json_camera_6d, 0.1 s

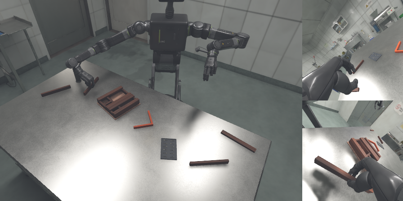R -474 -115 1595, -1 73 68, 95 22 -22, 8, tips 15 33 125, 24 56 127, 7 57 125, -10 43 56, -22 42 51. L 352 -142 1307, -7 94 32, 30 -29 91, 22, tips 17 -33 122, 23 -70 124, 6 -70 123, -10 -40 63, -21 -39 57. Base. Camera 1059, 1 -73 -68
{"right": {"position": [-0.474, -0.115, 1.595], "rotation": [0.309, -0.645, 0.699, 0.951, 0.217, -0.220], "gripper": 0.008, "thumb": [0.015, 0.033, 0.125], "index": [0.024, 0.056, 0.127], "middle": [0.007, 0.057, 0.125], "ring": [-0.010, 0.043, 0.056], "little": [-0.022, 0.042, 0.051]}, "left": {"position": [0.352, -0.142, 1.307], "rotation": [-0.950, -0.160, 0.268, 0.305, -0.290, 0.907], "gripper": 0.022, "thumb": [0.017, -0.033, 0.122], "index": [0.023, -0.070, 0.124], "middle": [0.006, -0.070, 0.123], "ring": [-0.010, -0.040, 0.063], "little": [-0.021, -0.039, 0.057]}, "base": [0.000, 0.000, 0.000]}

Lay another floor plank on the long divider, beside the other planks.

{"right": {"position": [-0.459, -0.133, 1.566], "rotation": [0.358, -0.653, 0.667, 0.934, 0.250, -0.256], "gripper": 0.000, "thumb": [0.018, 0.054, 0.117], "index": [0.021, 0.042, 0.122], "middle": [0.005, 0.049, 0.122], "ring": [-0.010, 0.043, 0.055], "little": [-0.021, 0.041, 0.052]}, "left": {"position": [0.299, -0.144, 1.307], "rotation": [-0.940, -0.127, 0.318, 0.338, -0.195, 0.921], "gripper": 0.044, "thumb": [0.015, -0.017, 0.125], "index": [0.023, -0.077, 0.125], "middle": [0.006, -0.076, 0.125], "ring": [-0.010, -0.040, 0.065], "little": [-0.021, -0.039, 0.059]}, "base": [0.000, 0.000, 0.000]}
